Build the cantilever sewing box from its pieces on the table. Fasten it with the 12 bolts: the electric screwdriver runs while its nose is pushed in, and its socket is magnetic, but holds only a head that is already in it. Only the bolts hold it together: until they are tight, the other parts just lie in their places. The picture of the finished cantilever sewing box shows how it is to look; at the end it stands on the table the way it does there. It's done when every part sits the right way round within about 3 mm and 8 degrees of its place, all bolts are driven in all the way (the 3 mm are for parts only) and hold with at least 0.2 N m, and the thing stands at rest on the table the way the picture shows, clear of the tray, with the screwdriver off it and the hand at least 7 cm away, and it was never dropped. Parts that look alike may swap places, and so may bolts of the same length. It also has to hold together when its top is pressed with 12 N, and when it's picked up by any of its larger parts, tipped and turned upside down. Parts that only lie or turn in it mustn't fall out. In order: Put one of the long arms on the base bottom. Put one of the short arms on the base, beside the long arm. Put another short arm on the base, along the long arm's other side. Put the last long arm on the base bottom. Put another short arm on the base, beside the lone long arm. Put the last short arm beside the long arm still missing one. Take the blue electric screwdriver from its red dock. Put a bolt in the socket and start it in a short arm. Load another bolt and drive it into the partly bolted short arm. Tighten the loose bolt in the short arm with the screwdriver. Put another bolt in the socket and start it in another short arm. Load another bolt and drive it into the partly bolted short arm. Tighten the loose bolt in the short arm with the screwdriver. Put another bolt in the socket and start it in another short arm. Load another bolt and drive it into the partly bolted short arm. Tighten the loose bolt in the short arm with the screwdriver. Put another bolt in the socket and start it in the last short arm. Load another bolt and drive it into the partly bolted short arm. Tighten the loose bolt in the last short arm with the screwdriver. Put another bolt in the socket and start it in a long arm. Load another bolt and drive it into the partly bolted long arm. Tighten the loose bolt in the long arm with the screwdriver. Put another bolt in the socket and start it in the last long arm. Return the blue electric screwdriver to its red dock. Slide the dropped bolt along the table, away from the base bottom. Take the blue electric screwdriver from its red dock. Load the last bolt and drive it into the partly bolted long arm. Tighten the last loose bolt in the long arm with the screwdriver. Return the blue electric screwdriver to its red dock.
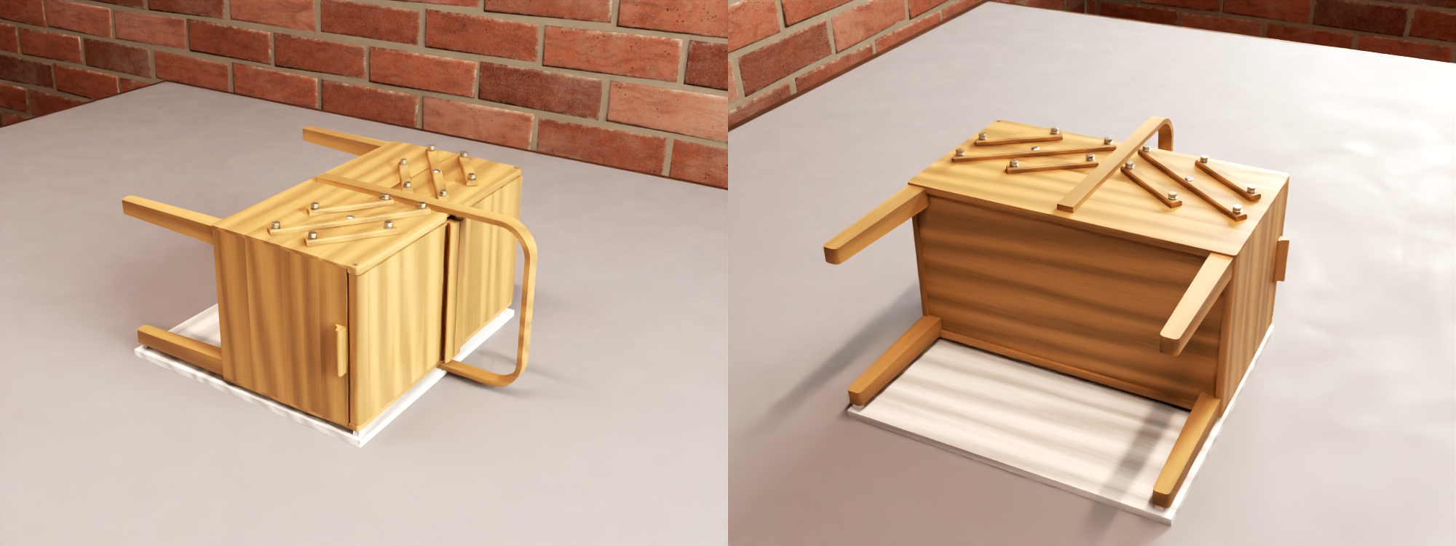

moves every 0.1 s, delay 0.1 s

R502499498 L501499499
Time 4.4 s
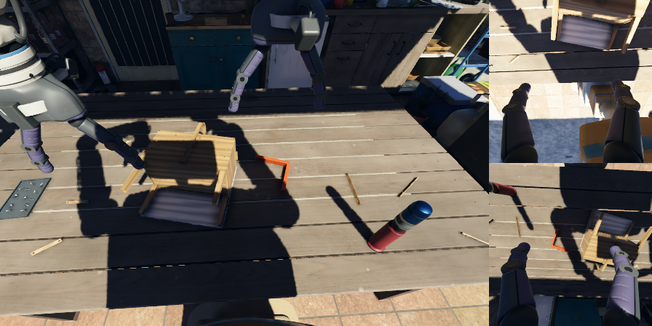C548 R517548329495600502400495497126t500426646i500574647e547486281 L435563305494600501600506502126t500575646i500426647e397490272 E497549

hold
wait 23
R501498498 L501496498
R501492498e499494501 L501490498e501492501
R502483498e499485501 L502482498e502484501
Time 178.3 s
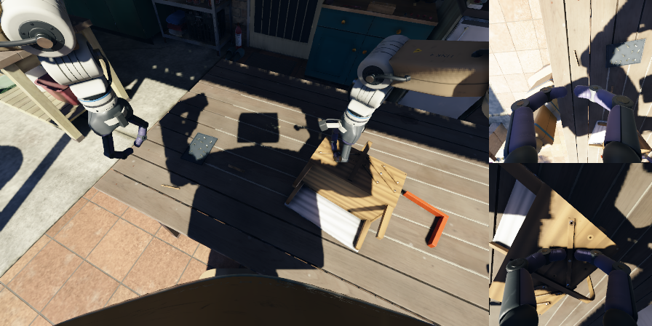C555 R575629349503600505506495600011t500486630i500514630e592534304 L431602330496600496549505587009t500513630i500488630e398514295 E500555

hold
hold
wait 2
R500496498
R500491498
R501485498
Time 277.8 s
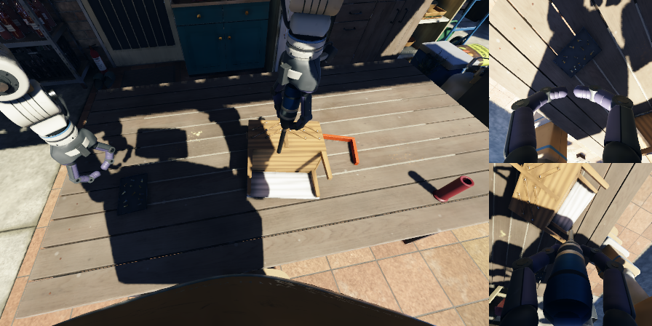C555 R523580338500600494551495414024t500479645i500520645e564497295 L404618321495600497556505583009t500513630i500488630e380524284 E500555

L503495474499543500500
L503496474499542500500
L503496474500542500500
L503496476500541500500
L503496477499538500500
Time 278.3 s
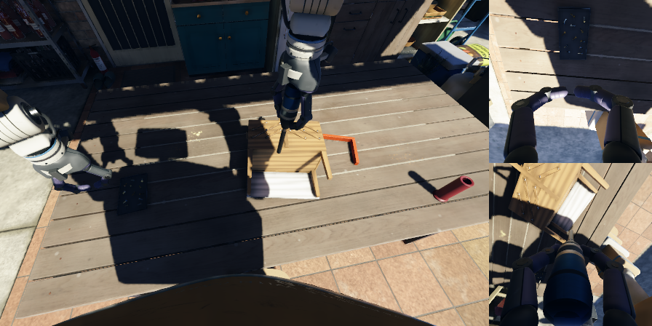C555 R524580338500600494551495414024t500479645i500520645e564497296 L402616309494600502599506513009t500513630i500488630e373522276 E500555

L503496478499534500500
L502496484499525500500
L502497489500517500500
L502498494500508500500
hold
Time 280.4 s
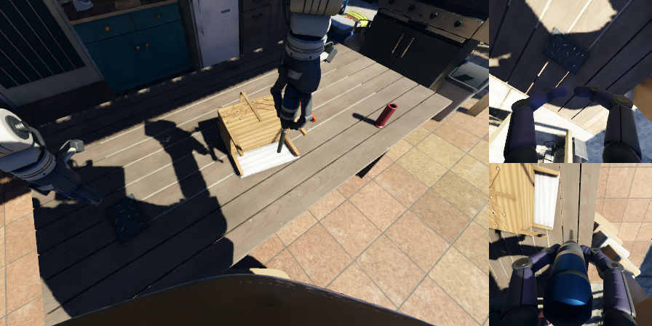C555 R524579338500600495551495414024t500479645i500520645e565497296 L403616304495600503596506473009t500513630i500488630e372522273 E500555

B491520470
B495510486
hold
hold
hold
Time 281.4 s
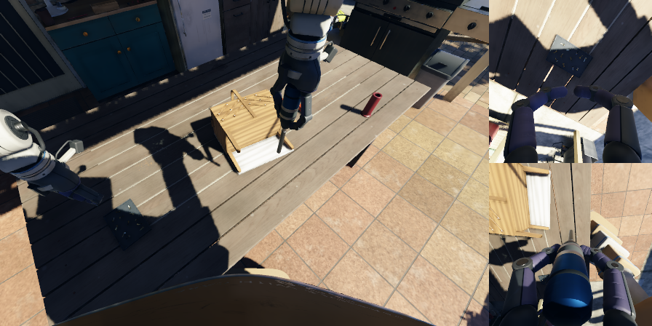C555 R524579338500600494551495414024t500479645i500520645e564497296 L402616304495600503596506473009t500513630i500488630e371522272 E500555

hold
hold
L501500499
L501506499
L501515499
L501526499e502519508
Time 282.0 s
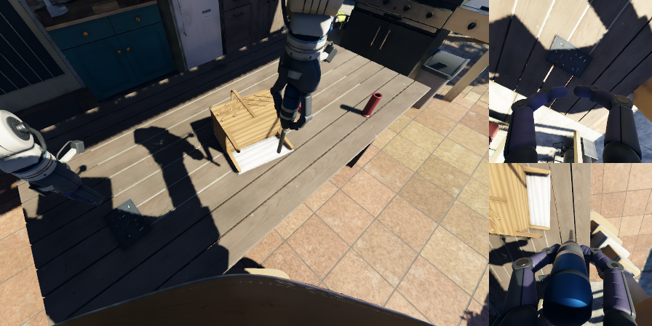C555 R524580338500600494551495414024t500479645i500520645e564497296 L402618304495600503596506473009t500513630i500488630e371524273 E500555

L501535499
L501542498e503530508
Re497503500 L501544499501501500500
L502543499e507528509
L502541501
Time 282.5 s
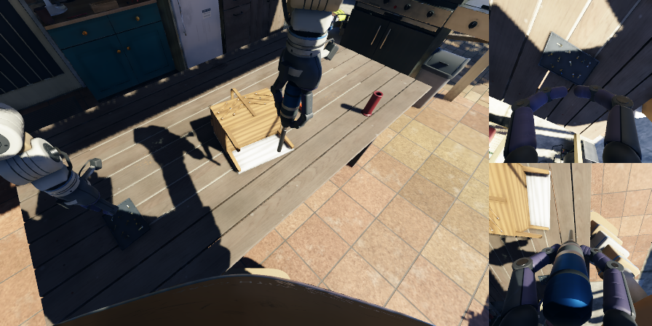C555 R524579338500600495551495414024t500479645i500520645e564496296 L403638304495600503596506472009t500513630i500488630e374537278 E500555

L501542499
L501535499
L501525499
L501515499
L501506499
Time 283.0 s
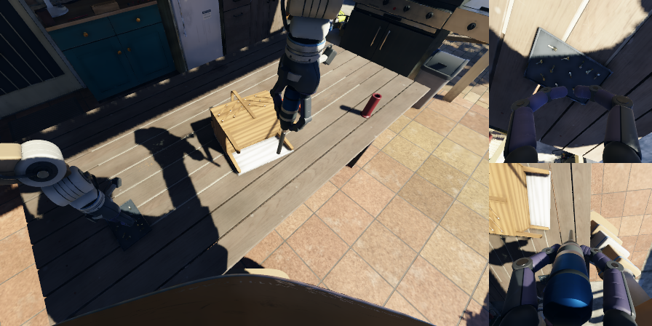C555 R524581338500600494551495414024t500479645i500520645e564497296 L403657304495600503596506472009t500513630i500488630e377547281 E500555

hold
hold
hold
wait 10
L501501499501500499500
L501507500505501497500
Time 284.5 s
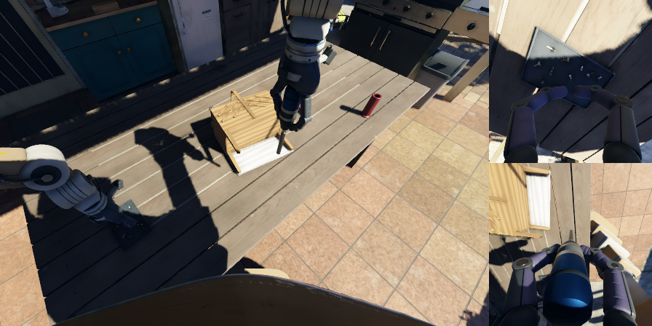C555 R524581338500600494551495414024t500479645i500520645e564497296 L403659304495600503596506472009t500513630i500488630e377549281 E500555

L501511500509501496500
L501512501511501495500
L501510501510501495500
L501505500507501497500
L501500500503500499500
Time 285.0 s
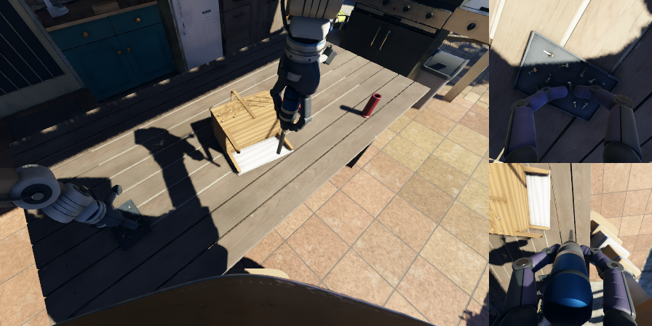C555 R524581338500600494551495414024t500479645i500520645e564497296 L403665305502599516596503471009t500513630i500488630e374552275 E500555

hold
hold
hold
L501499498
L501501498
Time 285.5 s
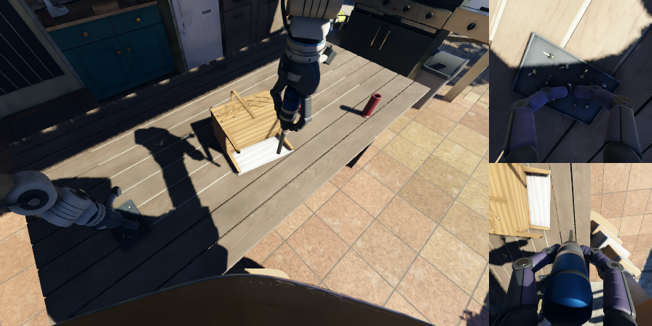C555 R524581338500600494551495414024t500479645i500520645e564497296 L403665306503598518596503471009t500513630i500488630e373552274 E500555

L501502499
L501502499
L501502499
L501502499
L501498499
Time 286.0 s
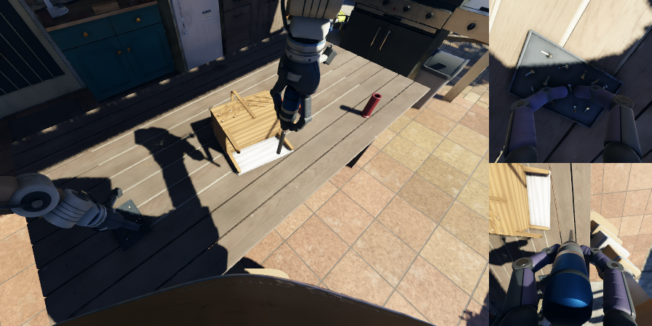C555 R524581338500600494551495414024t500479645i500520645e564497296 L403667305503598518596503471008t500513629i500488630e373553274 E500555

Lt500500501i500499502
hold
Li500500501
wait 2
Lt500499500i500501501
Lt500495500i500505500
hold
Lt500495500i500505500
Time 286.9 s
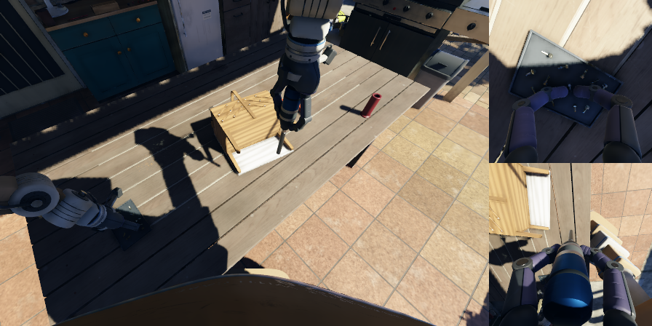C555 R524581338500600494551495414024t500479645i500520645e564497296 L403667305503598518596503471005t500511630i500490631e373553274 E500555

L501496499t500496500i500504500
Lt500501500i500501500
L501500500t500498498i500505497
Lt500497497i500506496
hold
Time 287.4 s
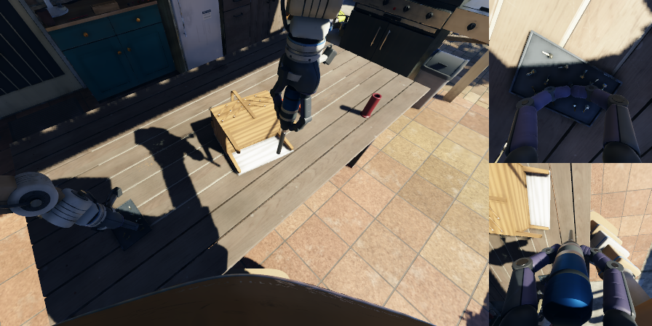C555 R524581338500600494551495414024t500479645i500520645e564497296 L403666306503598518596503471000t500508630i500494631e373553274 E500555

hold
hold
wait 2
L501495499
L501490498500499500500
L501483499498491500500
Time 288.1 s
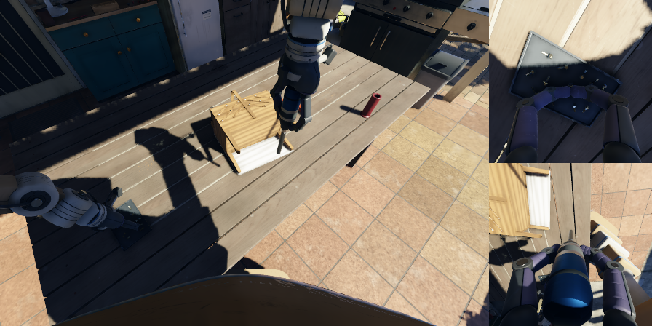C555 R524581338500600494551495414024t500479645i500520645e564497296 L403666306503598518596503471000t500508630i500494630e373553274 E500555

L501478500494480500500
L503473501491470500500
L504469502489461500500t500497499
L510470502491455498500
L517474503494453495500
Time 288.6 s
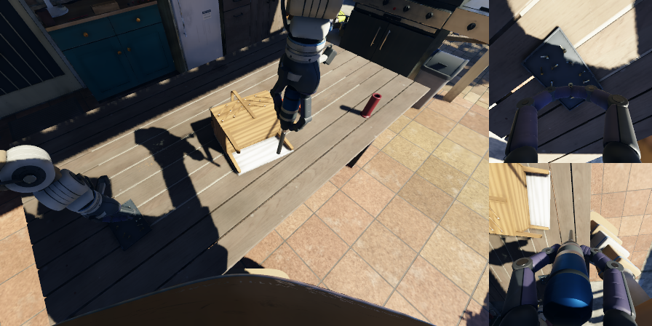C555 R524581338500600494551495414024t500479645i500520645e564497296 L406652304498600505596500528000t500507630i500494630e373547276 E500555

L526478503497452491500
L533481504499451486500e498498498
L537484504499451483500
L537485505498452481500
L538485505496453480500
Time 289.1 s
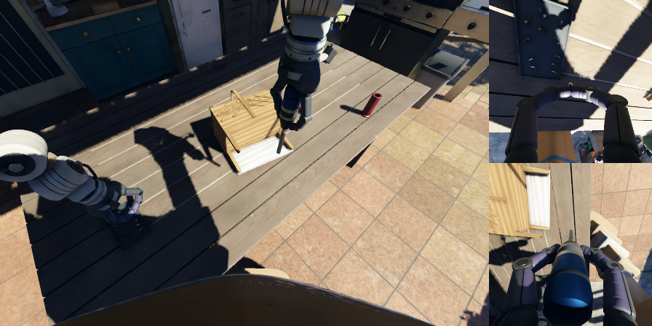C555 R524580338500600494551495414024t500479645i500520645e564497296 L425642305519598508538485591000t500507630i500494630e371546274 E500555

L538485505494454478500
L538485505492454477500
L538484506490455475500
L539485506487457474500e501508497
L538486507485458473500
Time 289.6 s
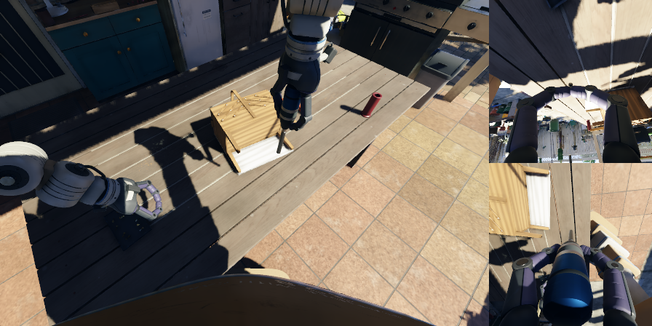C555 R524580338500600494551495414024t500479645i500520645e564497296 L446635310544588519463498593000t500507630i500494630e370550271 E500555

L538487506483460472500i500506497
L537487505482461470500
L537486504480463469500
L537486504478466469500
L539486506476468468500e510520504
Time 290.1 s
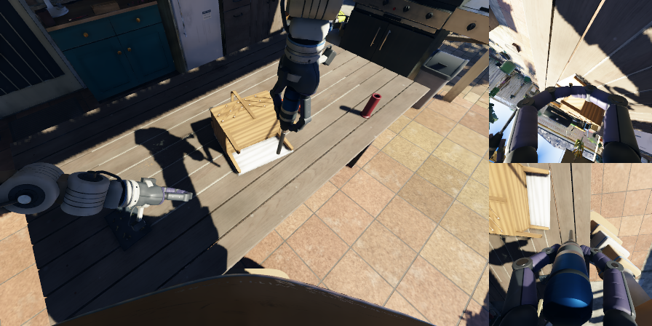C555 R524581338500600494551495414024t500479645i500520645e564498296 L466627316566567533426554540000t500507630i500494631e372558270 E500555

L539486507475469467500
L539487507474472466500
L539487508472474465500
L539487507471477464500
L538486507469479464500e523528502
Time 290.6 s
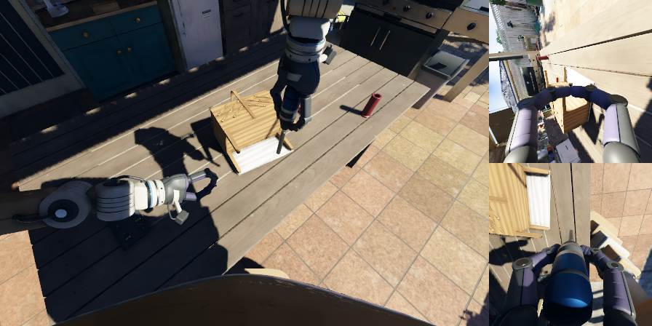C555 R523580338500600494551495414024t500479645i500520645e564497296 L486618324580539545475591466000t500507630i500494631e381573271 E500555

L539487506468482463500
L540488506468484463500
L541488505467487462500
L540487506466489462500e536530497
L541489508468493464500
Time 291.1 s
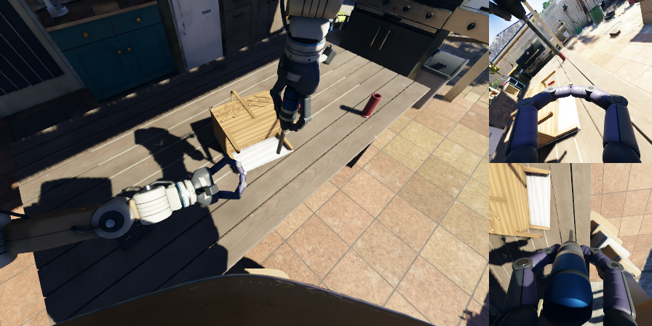C555 R523581338500600494551495414024t500479645i500520645e564497296 L503614328584515552537555425000t500507630i500494631e392585270 E500555

L541493510473496469500
L538498512480498477500
L534503512487499486500
L527505511494499494500
L520505508
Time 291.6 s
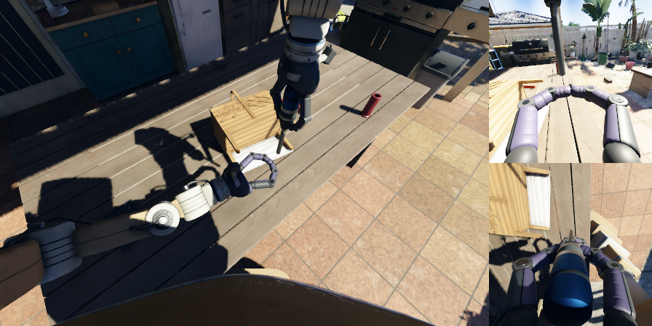C555 R523581338500600494551495414024t500479645i500520645e563497296 L521615335584499554554504416000t500507630i500494631e413597270 E500555

L511502505
hold
hold
hold
hold
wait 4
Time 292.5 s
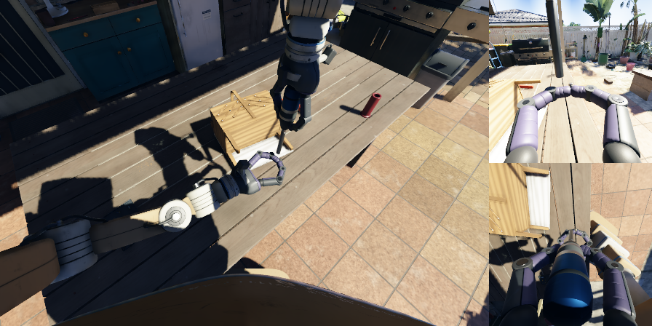C555 R523581338500600494551495414024t500479645i500520645e563497296 L525616337584499555555504416000t500507630i500494631e420598271 E500555

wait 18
R500498498500505500500
R501498498500512500500
R501498497500521500500
R501498497500530500500
R500498497500535500500e499504502
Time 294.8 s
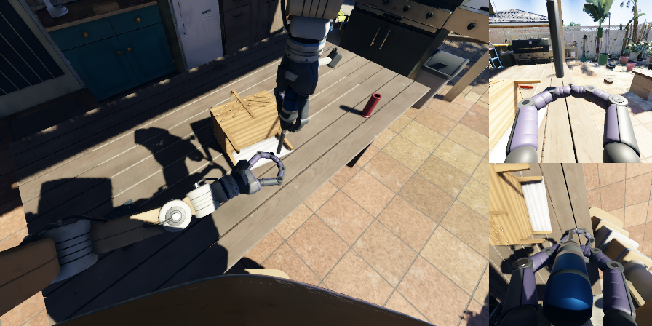C555 R524581338499600495530495405024t500479645i500520645e564498297 L525616337584499555555504416000t500507630i500494631e420598271 E500555

R501498497500539500500
R501497496500541500500e499501501
R501498496500541500500e498499500
R500498496500541500500e497498499
R500498497499540500500
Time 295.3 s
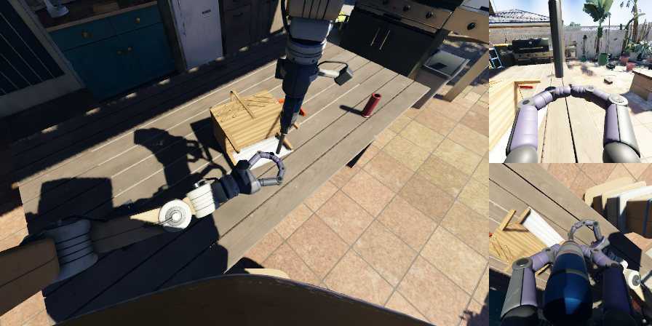C555 R525581338495600497460495408024t500479645i500520645e565499297 L525616337584499555555504416000t500507630i500494631e420598271 E500555

R501498497499538500500e497500500
R501498497500535500500
R501497497500527499500e498499499
R501498497500519500500e497498498
R500498498500511500500
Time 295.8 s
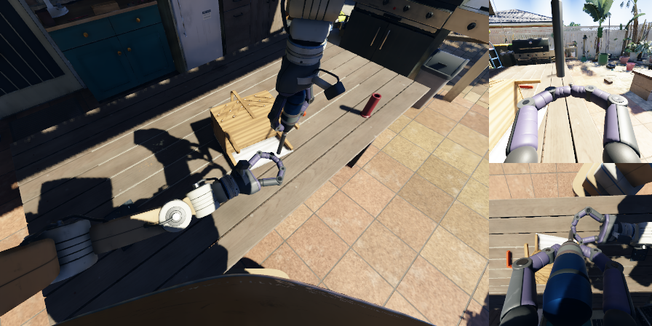C555 R526581337495600499414495449024t500479645i500520645e565498297 L525616337584499555555504416000t500507630i500494631e420598271 E500555

hold
hold
hold
hold
hold
hold
hold
hold
hold
Li500506496
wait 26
L499497501t500495497i500510493
L498494503t500494496i500511492
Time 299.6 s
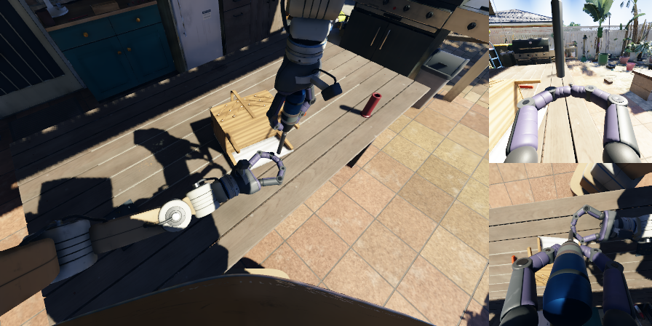C555 R526580338494600499412495452024t500479645i500520645e565498297 L525616337584499555555504416000t500507630i500494631e419597271 E500555

L497493505i500512492
L497493505
L498494503e498494507
L499494501
L499494500
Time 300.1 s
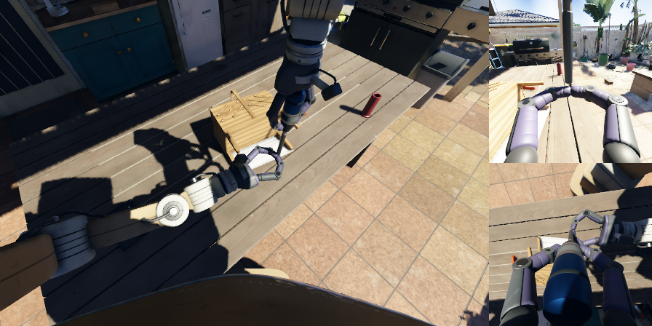C555 R526580338495600499412495452024t500479645i500520645e565498296 L524613339584499555555504416000t500507630i500495631e418596273 E500555

L500495499
hold
L501496499
hold
hold
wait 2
